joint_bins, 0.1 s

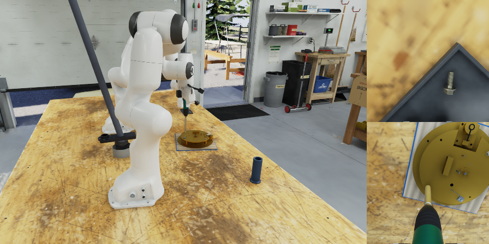R joints 29 10 26 126 -8 44 60, 382 86 215, 3 0 -100, 0 -100 0, 30. L joints -20 31 -1 131 1 19 -75, 547 545 19, 0 0 -100, -81 -59 0, 12. Camera -75 -1236 654, 29 88 -37, 95 -32 0

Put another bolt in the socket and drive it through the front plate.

128 128 128 128 128 128 128 3 128 129 128 127 128 128 128 38
